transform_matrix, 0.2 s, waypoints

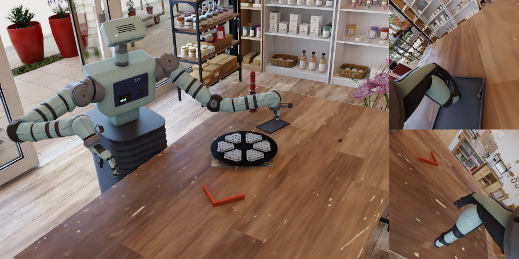R 454 -319 149, 1 0 -100, 98 17 1, 81, tips 13 -11 103, 18 87 105, 3 89 105. L 473 634 15, 9 7 -99, 72 -70 1, 0, tips 15 -34 90, 16 -45 91, 6 -37 56. Base. Camera 1703 -800 1007, -71 52 -48, 62 78 -7
right matrix: -0.174 0.985 0.007 0.454 0.985 0.174 0.003 -0.319 0.002 0.007 -1.000 0.149; gripper: 0.081; thumb: 0.013 -0.011 0.103; index: 0.018 0.087 0.105; middle: 0.003 0.089 0.105
left matrix: 0.694 0.715 0.086 0.473 0.712 -0.699 0.073 0.634 0.113 0.011 -0.994 0.015; gripper: 0.000; thumb: 0.015 -0.034 0.090; index: 0.016 -0.045 0.091; middle: 0.006 -0.037 0.056
base: 0.000 0.000 0.000

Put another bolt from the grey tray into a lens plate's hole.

right matrix: -0.174 0.985 0.007 0.454 0.985 0.174 0.002 -0.319 0.001 0.007 -1.000 0.149; index: 0.018 0.089 0.104
left matrix: 0.745 0.665 0.057 0.473 0.663 -0.747 0.046 0.635 0.073 0.004 -0.997 0.017; thumb: 0.015 -0.035 0.089; index: 0.016 -0.044 0.090; middle: 0.006 -0.036 0.057
